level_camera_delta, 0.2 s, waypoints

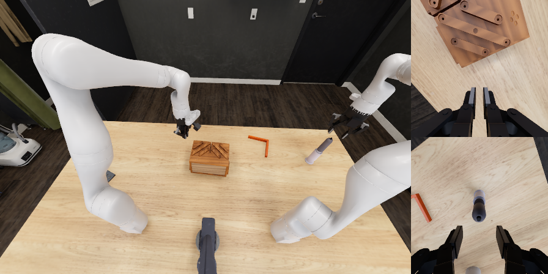R 625 552 488, -1 100 0, 84 0 -55, 50. L -105 614 529, 0 100 0, -54 1 -84, 11. Camera 1581, 0 77 64, 100 0 0

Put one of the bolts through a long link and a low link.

R500500500500500500500 L444499496500480500500
